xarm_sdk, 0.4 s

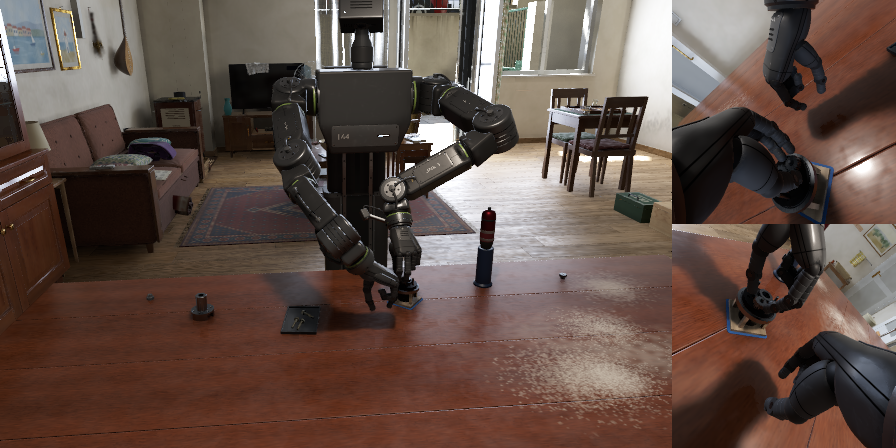R 590 -27 46, 0 0 -100, -17 99 0, 15, tips 12 20 104, 13 59 105, 5 37 62, -8 34 55, -18 33 50. L 497 31 69, 2 -3 -100, -99 -13 -2, 18, tips 12 -24 104, 20 -55 105, 5 -55 105, -9 -34 54, -18 -33 50. Base. Camera 1563 -198 582, -94 7 -33, 8 100 -1
right.set_servo_cartesian([589.7, -26.9, 46.5, 179.8, 0.0, -170.3])
right.set_gripper_position(158)
right.move_thumb(12.3, 20.4, 104.5)
right.move_index(12.8, 58.9, 105.3)
right.move_middle(5.4, 37.1, 62.2)
right.move_ring(-8.2, 34.0, 55.2)
right.move_little(-18.1, 33.1, 49.6)
left.set_servo_cartesian([497.2, 30.6, 69.3, -179.1, -1.8, -82.7])
left.set_gripper_position(193)
left.move_thumb(12.3, -23.8, 104.2)
left.move_index(19.8, -54.7, 105.2)
left.move_middle(4.9, -54.7, 105.4)
left.move_ring(-8.9, -33.5, 54.4)
left.move_little(-18.2, -32.7, 49.7)
base.move(0.0, 0.0, 0.0)

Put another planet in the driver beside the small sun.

right.set_servo_cartesian([589.8, -26.9, 46.5, 179.9, -0.1, -170.3])
right.set_gripper_position(159)
right.move_thumb(12.5, 20.4, 104.5)
right.move_index(12.8, 58.7, 105.2)
right.move_middle(5.4, 37.1, 62.3)
right.move_ring(-8.2, 33.3, 54.5)
right.move_little(-18.0, 33.6, 48.8)
left.set_servo_cartesian([496.7, 37.4, 84.1, -179.1, -1.8, -82.7])
left.set_gripper_position(189)
left.move_thumb(12.4, -23.6, 104.2)
left.move_index(19.8, -54.8, 105.2)
left.move_middle(4.9, -54.7, 105.5)
left.move_ring(-7.9, -33.5, 55.4)
left.move_little(-18.1, -32.7, 49.8)
base.move(0.0, -0.1, 0.0)
